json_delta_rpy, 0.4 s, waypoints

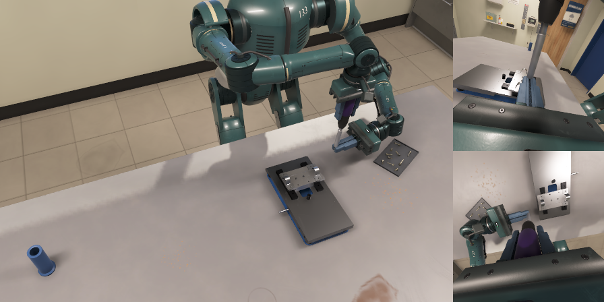R 433 56 282, 0 0 -100, 1 -100 0, 35. L 433 65 131, 4 -99 -9, -100 -4 0, 2. Base. Camera 1119 -560 1091, -62 23 -75, 35 94 0

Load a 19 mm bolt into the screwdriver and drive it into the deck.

{"right": {"position": {"x": -0.1, "y": 0.1, "z": 0.9}, "rotation": {"roll": 0.1, "pitch": -0.1, "yaw": 0.0}, "grip": 0.00}, "left": {"position": {"x": -0.1, "y": -0.1, "z": 0.2}, "rotation": {"roll": 0.1, "pitch": 0.1, "yaw": 0.0}, "grip": 0.12}, "base": {"forward": 0.0, "left": -0.1, "turn_left": 0.0}}
